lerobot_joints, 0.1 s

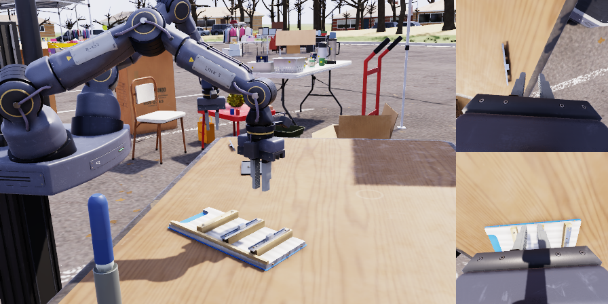R joints -30 77 -51 58 33 62 116, 621 -99 861, -1 -1 -100, 85 -52 0, 20. L joints 27 41 -42 90 24 42 33, 324 581 851, 0 0 -100, -96 -28 0, 26. Torso joints 553. Base. Camera 775 -1106 1231, -22 94 -27, 98 22 -4
{"right_j1.pos": -30.2, "right_j2.pos": 77.4, "right_j3.pos": -50.6, "right_j4.pos": 57.5, "right_j5.pos": 33.2, "right_j6.pos": 62.3, "right_j7.pos": 116.0, "right_grip.pos": 18, "left_j1.pos": 26.5, "left_j2.pos": 41.2, "left_j3.pos": -42.5, "left_j4.pos": 89.7, "left_j5.pos": 24.4, "left_j6.pos": 41.8, "left_j7.pos": 33.4, "left_grip.pos": 24, "t1.pos": 552.7, "forward.pos": 0.0, "left.pos": 0.0, "turn_left.pos": 0.0}

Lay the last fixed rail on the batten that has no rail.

{"right_j1.pos": -30.1, "right_j2.pos": 77.4, "right_j3.pos": -50.6, "right_j4.pos": 57.5, "right_j5.pos": 33.2, "right_j6.pos": 62.3, "right_j7.pos": 116.0, "right_grip.pos": 18, "left_j1.pos": 27.9, "left_j2.pos": 41.9, "left_j3.pos": -42.4, "left_j4.pos": 88.1, "left_j5.pos": 25.1, "left_j6.pos": 42.3, "left_j7.pos": 34.0, "left_grip.pos": 24, "t1.pos": 552.7, "forward.pos": 0.1, "left.pos": -0.1, "turn_left.pos": 0.0}
